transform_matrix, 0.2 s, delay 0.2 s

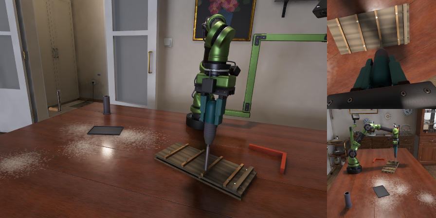R 479 81 195, 2 -1 -100, 37 93 0, 34. Camera 1030 119 371, -91 -30 -27, -32 95 3
matrix: -0.930 0.366 0.019 0.479 0.366 0.931 -0.008 0.081 -0.021 0.000 -1.000 0.195; gripper: 0.034

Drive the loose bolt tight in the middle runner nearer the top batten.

matrix: -0.930 0.367 0.024 0.479 0.367 0.930 -0.014 0.080 -0.028 -0.004 -1.000 0.188; gripper: 0.024
